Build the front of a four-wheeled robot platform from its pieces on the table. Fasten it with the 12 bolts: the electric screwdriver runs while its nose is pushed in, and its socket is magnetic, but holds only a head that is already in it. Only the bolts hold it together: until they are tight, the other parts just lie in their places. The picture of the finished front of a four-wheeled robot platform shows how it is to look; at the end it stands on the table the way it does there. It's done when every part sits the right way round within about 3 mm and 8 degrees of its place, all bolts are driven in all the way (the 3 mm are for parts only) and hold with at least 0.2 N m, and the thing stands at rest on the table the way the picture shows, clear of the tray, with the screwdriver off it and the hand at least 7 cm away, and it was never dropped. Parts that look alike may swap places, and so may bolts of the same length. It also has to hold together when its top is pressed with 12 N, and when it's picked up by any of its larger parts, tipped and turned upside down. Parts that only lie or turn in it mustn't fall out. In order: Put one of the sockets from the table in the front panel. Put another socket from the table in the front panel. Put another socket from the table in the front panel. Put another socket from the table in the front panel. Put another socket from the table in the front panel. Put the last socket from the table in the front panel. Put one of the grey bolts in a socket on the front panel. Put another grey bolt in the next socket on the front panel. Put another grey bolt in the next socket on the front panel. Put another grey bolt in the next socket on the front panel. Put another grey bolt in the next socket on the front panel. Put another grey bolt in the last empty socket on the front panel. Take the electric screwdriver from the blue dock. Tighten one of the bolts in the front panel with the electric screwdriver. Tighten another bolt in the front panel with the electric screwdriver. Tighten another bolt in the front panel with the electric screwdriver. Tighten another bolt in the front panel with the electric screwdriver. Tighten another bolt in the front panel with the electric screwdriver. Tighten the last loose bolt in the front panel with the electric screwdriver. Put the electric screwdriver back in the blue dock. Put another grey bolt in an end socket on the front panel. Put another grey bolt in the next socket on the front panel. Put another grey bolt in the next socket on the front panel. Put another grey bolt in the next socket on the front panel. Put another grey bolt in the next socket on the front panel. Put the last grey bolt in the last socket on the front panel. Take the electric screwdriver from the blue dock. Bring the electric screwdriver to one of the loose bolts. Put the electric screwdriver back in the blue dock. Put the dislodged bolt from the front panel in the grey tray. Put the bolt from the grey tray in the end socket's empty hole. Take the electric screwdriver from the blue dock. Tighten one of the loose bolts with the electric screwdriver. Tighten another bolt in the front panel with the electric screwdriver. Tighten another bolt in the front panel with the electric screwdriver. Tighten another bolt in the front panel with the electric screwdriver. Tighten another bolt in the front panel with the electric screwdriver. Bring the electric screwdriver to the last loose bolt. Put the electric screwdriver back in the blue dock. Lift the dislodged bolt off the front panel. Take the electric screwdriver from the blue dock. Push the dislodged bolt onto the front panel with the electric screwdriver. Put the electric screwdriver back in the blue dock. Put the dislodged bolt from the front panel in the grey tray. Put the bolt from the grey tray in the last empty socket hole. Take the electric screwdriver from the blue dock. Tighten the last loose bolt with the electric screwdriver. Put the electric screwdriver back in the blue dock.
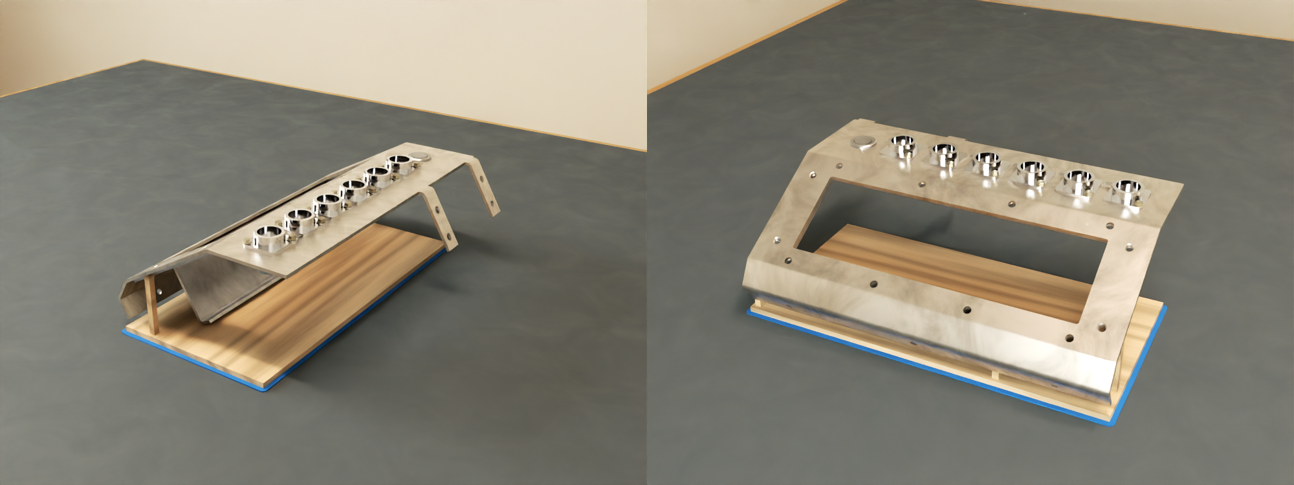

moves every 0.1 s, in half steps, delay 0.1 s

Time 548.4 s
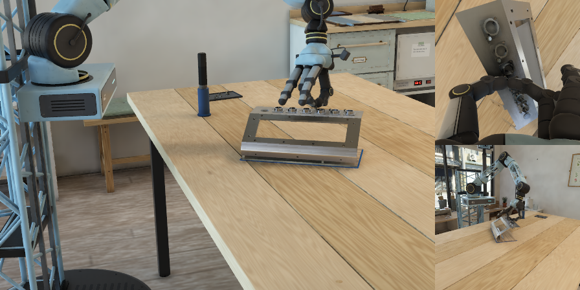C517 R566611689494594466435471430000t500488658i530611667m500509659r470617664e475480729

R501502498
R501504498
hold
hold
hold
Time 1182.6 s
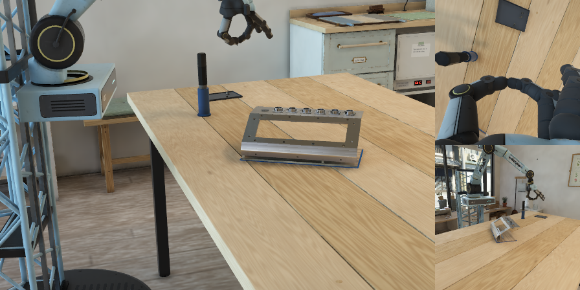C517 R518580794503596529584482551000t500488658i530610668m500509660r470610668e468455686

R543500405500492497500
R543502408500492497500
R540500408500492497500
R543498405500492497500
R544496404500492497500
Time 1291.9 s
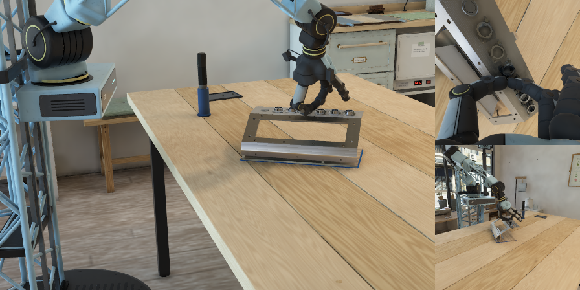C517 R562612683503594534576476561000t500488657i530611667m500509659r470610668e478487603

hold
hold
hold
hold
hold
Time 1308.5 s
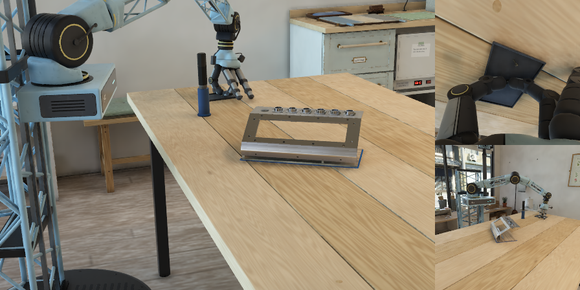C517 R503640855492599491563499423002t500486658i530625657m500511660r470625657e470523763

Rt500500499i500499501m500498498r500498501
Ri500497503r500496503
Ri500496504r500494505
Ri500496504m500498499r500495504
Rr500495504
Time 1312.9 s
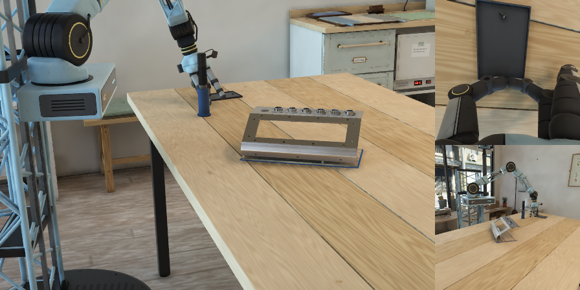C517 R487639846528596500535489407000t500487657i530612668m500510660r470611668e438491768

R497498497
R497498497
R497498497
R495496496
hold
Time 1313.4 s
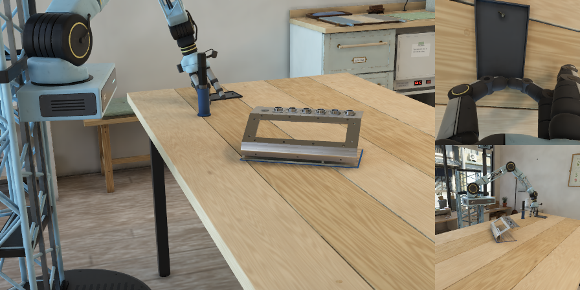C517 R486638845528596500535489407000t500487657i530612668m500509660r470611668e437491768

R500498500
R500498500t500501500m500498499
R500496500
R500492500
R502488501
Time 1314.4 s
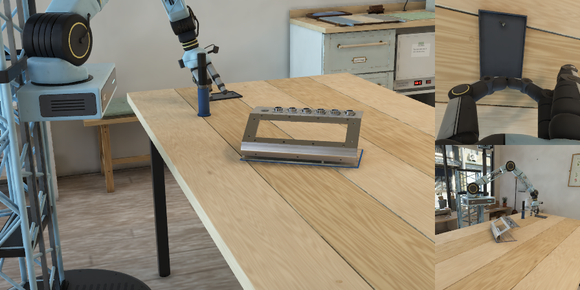C517 R489634847528596500535489407000t500487657i530612668m500509659r470611668e438490767

R507498504
hold
hold
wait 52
R500498500
R503484490
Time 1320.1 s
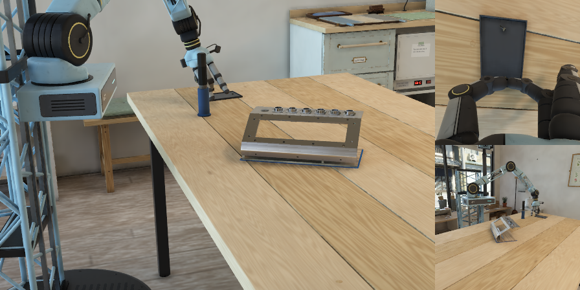C517 R490634847528596500535489407000t500487657i530612668m500509659r470611668e439491767

R506466477
R516444456
R522432440500498500500
R527426431499492502500
R526424428497484500500
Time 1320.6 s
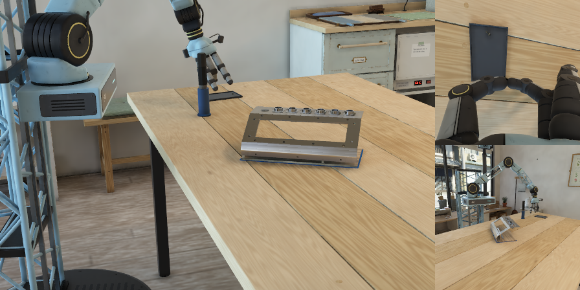C517 R493622837528596501536490407000t500487657i530612668m500509659r470611668e439480759

R528424429497478500500e514432421
R528422429497474500500
R529424428496472499500
R528426427496470499500
R525428430497466500500
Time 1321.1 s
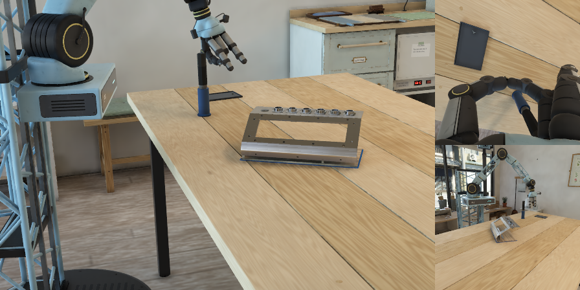C517 R501601818529596505557487419000t500487657i530612668m500509659r470611668e441461738

R526428428497464500500
R527436424496464499500
R530444421497464497500
R532458418498464499500
R532468415497464500500e490470431
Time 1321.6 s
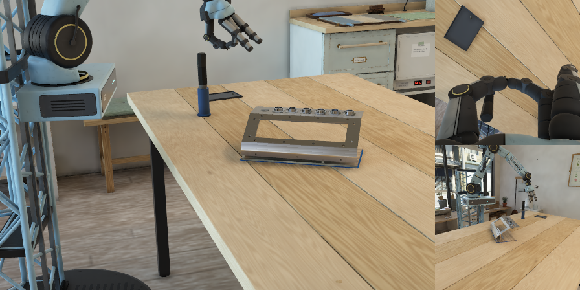C517 R509584798528595513580484443000t500487657i530612668m500509659r470611668e441448713

R532480415497466500500e481474448
R530490418498466499500e486480454
R532498418498466499500e493486458
R532500418498468499500e496488461
R527502421498468499500e498490462
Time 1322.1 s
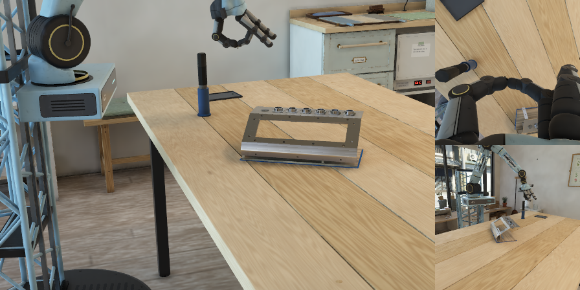C517 R517581776523595520594483472000t500487657i530612668m500509659r470611668e438441698

R526502422500468497500e500492463
R529502422500468497500e501494464
R530500423498468499500e503496469
R529498422498470499500e504496470
R528498419500470497500e503496471
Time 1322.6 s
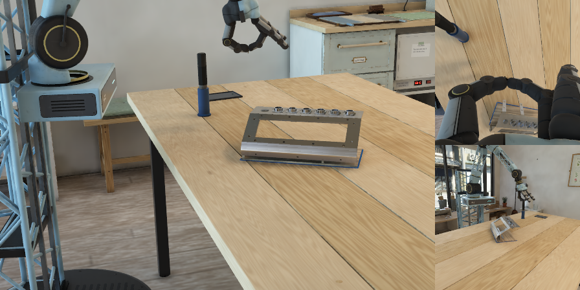C517 R525581755519595526598481501000t500487657i530612668m500509659r470611668e439440688

R528500417500470497500e505498475
R529506415500470497500
R531512414500470497500
R534520406498470499500e536510460
R536526407500470500500
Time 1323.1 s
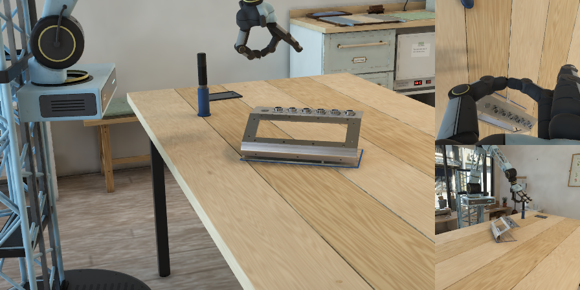C517 R532582732513594530593478528000t500487657i530612668m500509659r470611668e442440679

R536532410501472498500
R537536409501474498500
R536540407501480498500
R534542409501488498500
R533544410498494499500
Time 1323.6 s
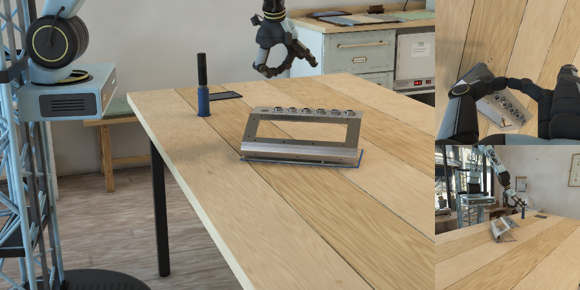C517 R542592708507594534584476549000t500487657i530612668m500509659r470611668e455445667

R532546412
R532548418e542532465
R529548425
R518542447
R509532471
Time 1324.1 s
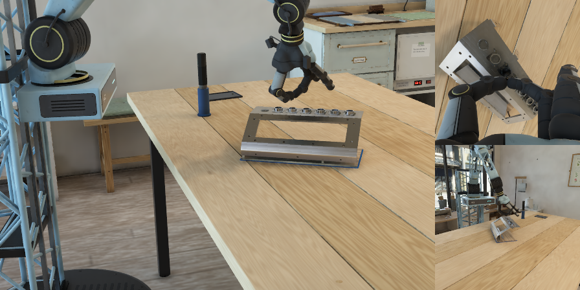C517 R551604686506594534583477550000t500487657i530612668m500509659r470611668e467453656

R502518488
hold
R500500500
hold
hold
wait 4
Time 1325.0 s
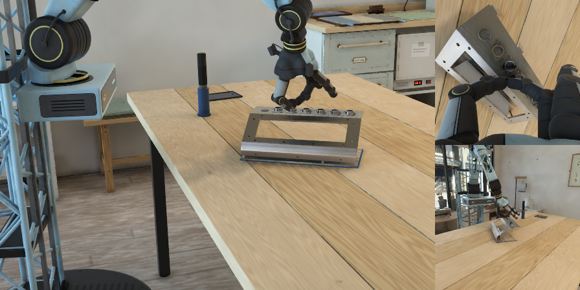C517 R551608683507594533583476550000t500487657i530612668m500509659r470611668e470456654

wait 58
R502502504
R506506508
R507510511
R505512509
R503510505
R502506501
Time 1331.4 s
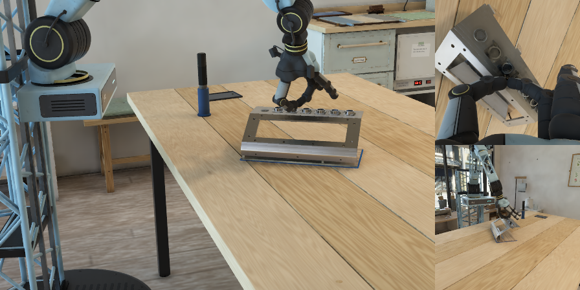C517 R553610685507594533583477550000t500487657i530612668m500509659r470611668e472457654

R500502500
hold
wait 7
R500502500
R500504500
R499504502
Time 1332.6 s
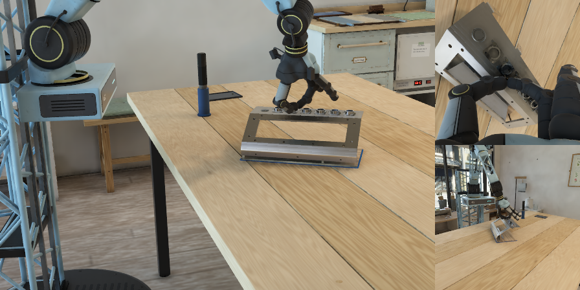C517 R553611686507594533583476550000t500487657i530612668m500509659r470611668e472458654

hold
R499502502
R500504500
hold
R498502499
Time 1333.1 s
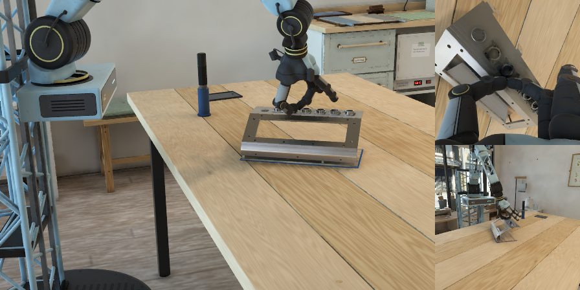C517 R553612686507594533583476550000t500487657i530612668m500509659r470611668e473458654

hold
hold
hold
hold
hold
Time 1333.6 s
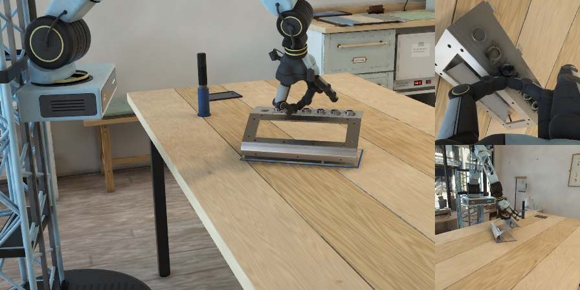C517 R553612686507594533583476550000t500487657i530612668m500509659r470611668e473458654

hold
hold
hold
hold
R500498500
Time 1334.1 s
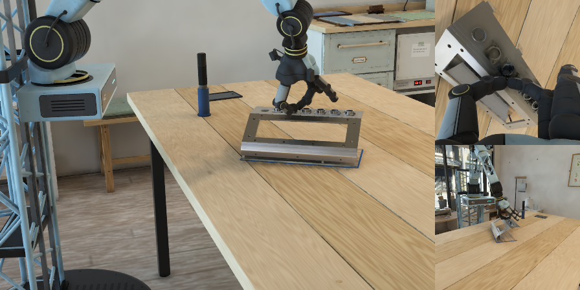C517 R553612686507594533583476550000t500487657i530612668m500509659r470611668e473458654

R498492499
R497486495501498498500t500501500
R496482489
R497486487
R498492490
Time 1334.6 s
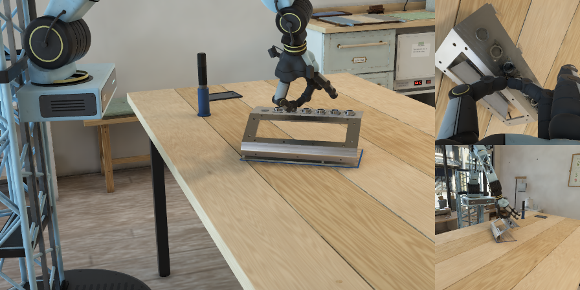C517 R552609684507594534583475551000t500487657i530612668m500509659r470611668e471457653

R498496493
hold
hold
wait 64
R500500503
R503502505
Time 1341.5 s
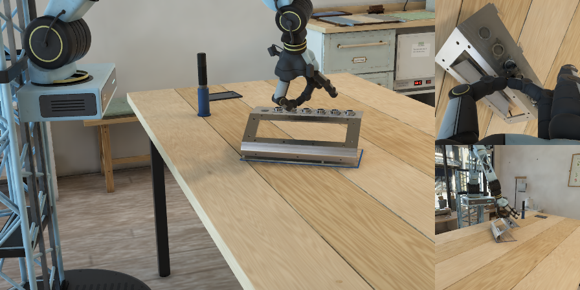C517 R552608683507594534583476551000t500487657i530612668m500509659r470611668e470456652

R508506509
R507510511
R502512510
R501508506
R500504503
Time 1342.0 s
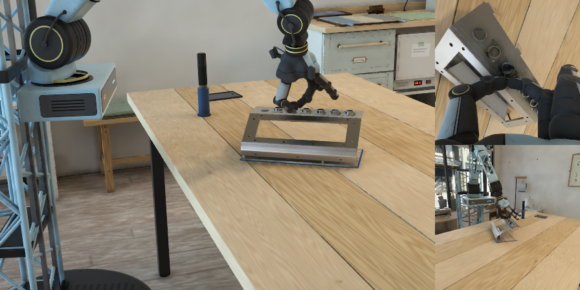C517 R553610685507594534583476551000t500487657i530612668m500509659r470611668e472458653

R499502502
hold
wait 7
R500502500
hold
R500502500
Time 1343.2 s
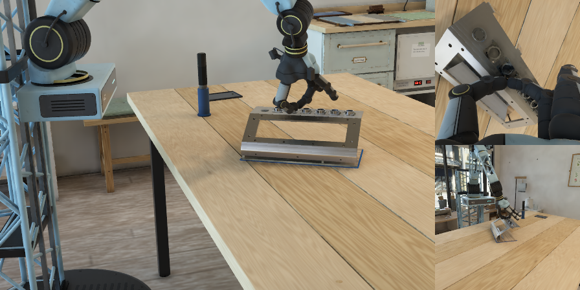C517 R553611686507594534583476551000t500487657i530612668m500509659r470611668e472458653

R499502502
hold
R499502502
R498504499
R498504499
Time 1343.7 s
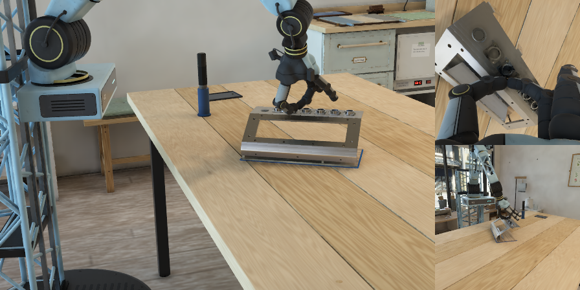C517 R553611686507594534583476551000t500487657i530612668m500509659r470611668e473458653

hold
hold
hold
hold
hold
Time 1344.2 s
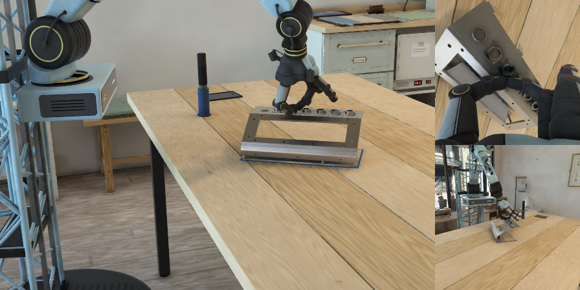C517 R552612686507594534583476551000t500487657i530612668m500509659r470611668e473458653

hold
hold
hold
hold
R499502502
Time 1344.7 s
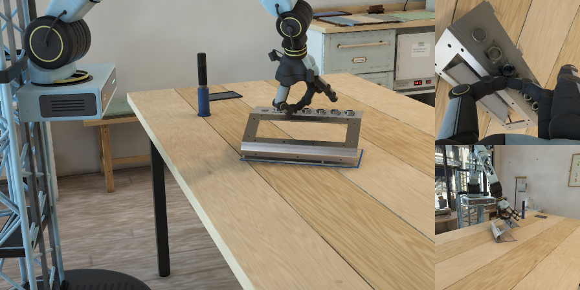C517 R552612686507594534583476551000t500487657i530612668m500509659r470611668e473458653

hold
R500502500
Ri500502499m500499500
Rt500499500i500501500m500501500
Ri500502499m500502500r500502499
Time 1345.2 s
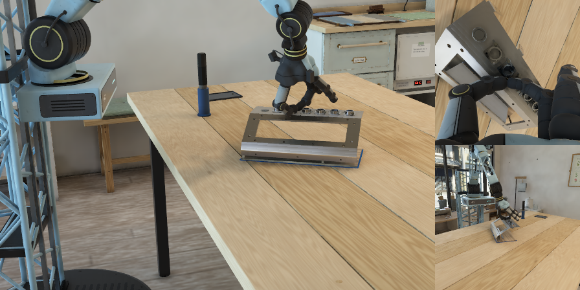C517 R552612686507594534583476551000t500487657i530612668m500509660r470611668e473459653

Rt500497500i500506495m500504500r500508494
Ri500507494r500510492
Ri500509493
Ri500507494r500507494
Rm500502501
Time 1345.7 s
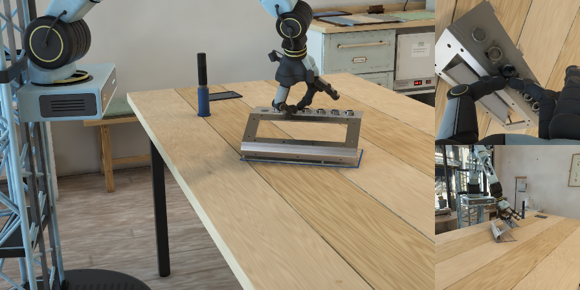C517 R552612686507594534583476551004t500485657i530619662m500512659r470619661e473459653

R500498500
R500496500
R500492500
R499490502t500498500i500501499m500502500
R500486500t500498501r500501499
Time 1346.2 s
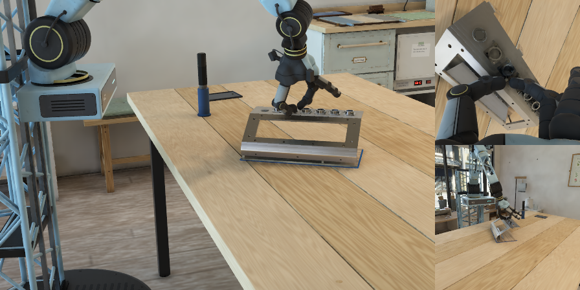C517 R552612686507594534583476551005t500485657i530623658m500513660r470623658e473458653

R500486500i500501499
R500490500r500501499
hold
hold
R500500500
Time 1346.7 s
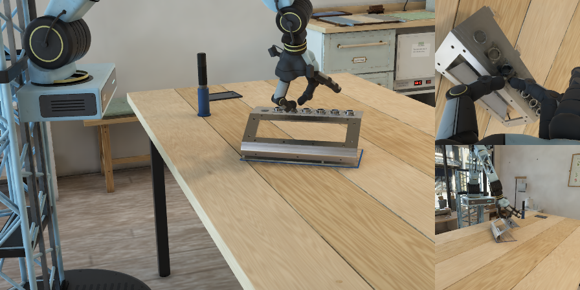C517 R552609686507594534583476551009t500483658i530624657m500515660r470624657e471457654

hold
hold
hold
hold
hold
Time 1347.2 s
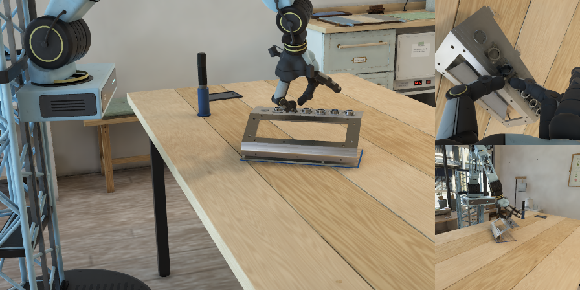C517 R552609686507594534583476551009t500483658i530624657m500515660r470624657e471457654

hold
hold
hold
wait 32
R500496500
R500478500
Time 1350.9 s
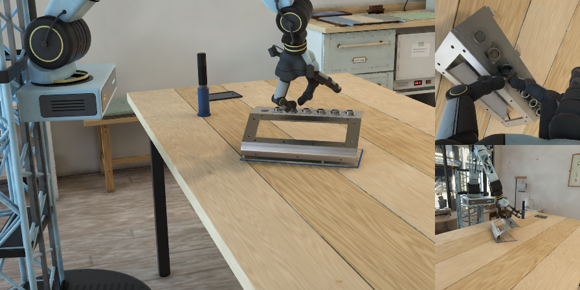C517 R552609686507594534583476551009t500483658i530624657m500515660r470624657e471457654

R498458509
R490458544e475476533
R481472578500498500500
R477486596499490502500
R479494597496480502500
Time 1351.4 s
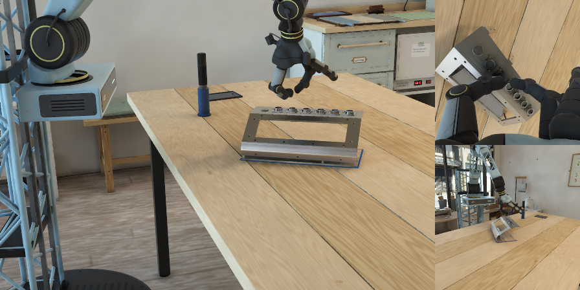C517 R550601695507594534582475551009t500483658i530624657m500515660r470624657e466452659

R479498600494472501500
R478502604493468499500
R478502604493464499500
R478500604493462499500
R478500604491460498500
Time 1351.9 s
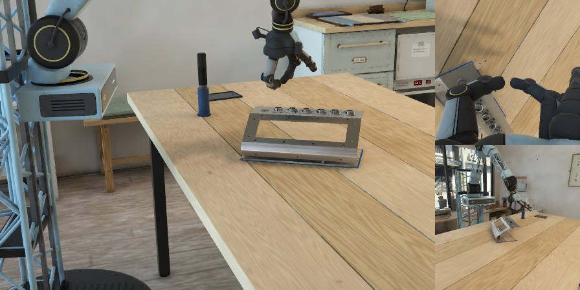C517 R544601721498596529566479572009t500483658i530624657m500515660r470624657e467453673

R478498604493458496500
R478500604493454496500
R479500603492452494500
R478500604492452494500e506518565
R478498604492452494500
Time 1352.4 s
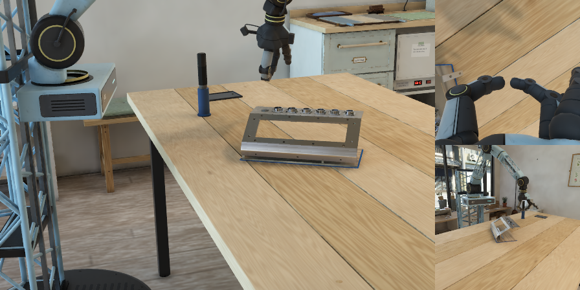C517 R538601749492598519531484594009t500483658i530624657m500515660r470624657e470457687

R481498604494450492500
R481500601494450492500
R478498601495450491500
R474498603496448489500
R472496602498448490500
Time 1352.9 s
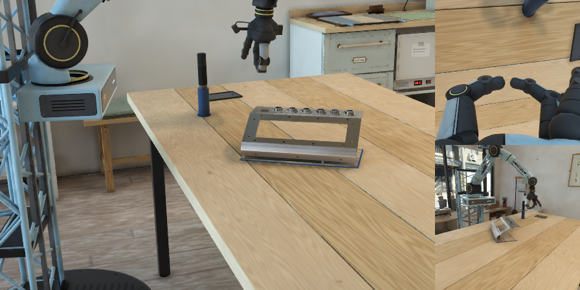C517 R532601777492599509484490598009t500483658i530624657m500515660r470624657e472463704

R475498602498450490500
R478498601499452489500
R475498602501452490500
R478500601501452490500
R479502603502454488500
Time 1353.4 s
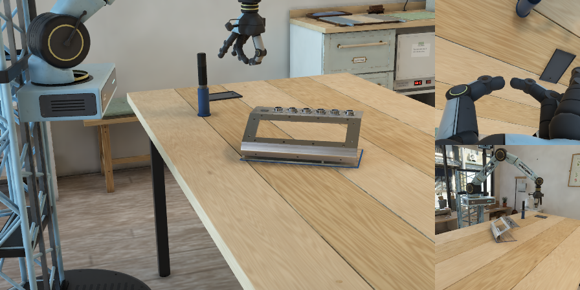C517 R525600804497600504440495579009t500483658i530624657m500515660r470624657e472470719

R475502604503458490500
R472500602505460491500
R475502602504462493500
R476502603504464493500
R478508601505468494500
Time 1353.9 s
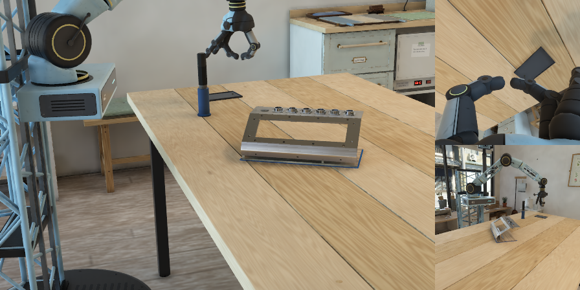C517 R519600832503600506413500549009t500483658i530624657m500515660r470624657e472481734

R477516596505472494500
R480538583504480495500
R485564568504488495500
R494588542
R497600519
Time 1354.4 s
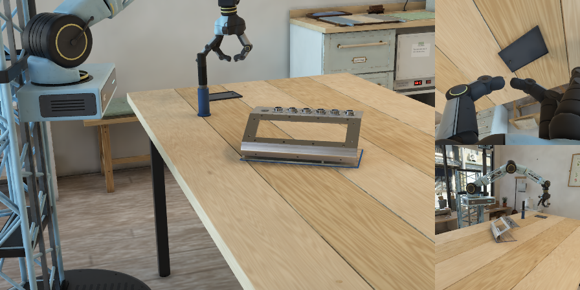C517 R514609857505599509404503528009t500483658i530624657m500515660r470624657e471497749

R500600503
R501594496
R501570496
R500544497
R500520497
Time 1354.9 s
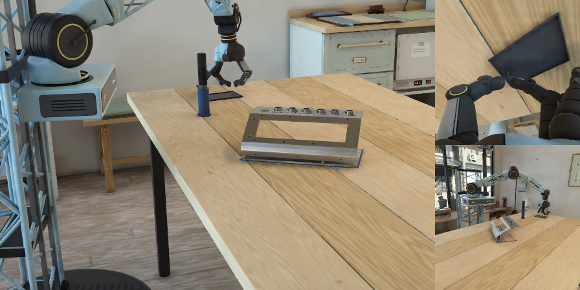C517 R513633859506599510404503528009t500483658i530624657m500515660r470624657e474511755

hold
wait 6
R500500500
hold
hold
hold
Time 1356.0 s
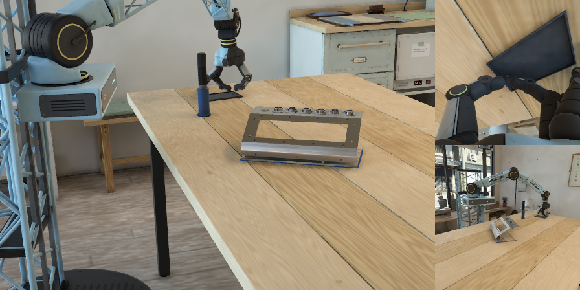C517 R513636859506599510404503528009t500483658i530624657m500515660r470624657e474512756

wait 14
R498504499t500501499m500499499
R498512499t500502499i500496503m500498499r500496503
R498516499i500494505r500494505
R501512498i500494505r500494505
R501508498i500495504m500499500r500495504
R500510500i500494505r500495504
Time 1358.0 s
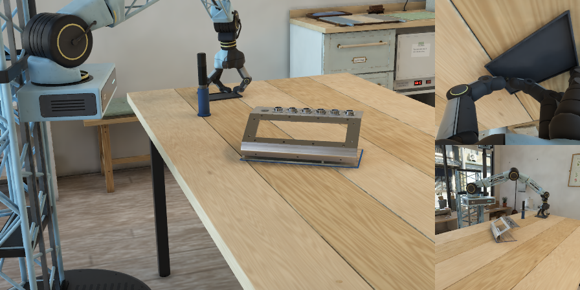C517 R513638859506599510404503528006t500484657i530622659m500514659r470619661e474513756

R500510500t500500501i500501499m500500501r500507495
R498508499i500501499
Ri500501499
hold
hold
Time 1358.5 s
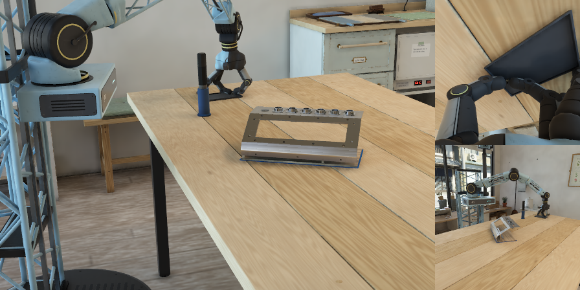C517 R513639859504599511404501528006t500484658i530625656m500513660r470624658e475514756

R500502500500498497500
Ri500498502
hold
Ri500497503
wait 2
Ri500497503
hold
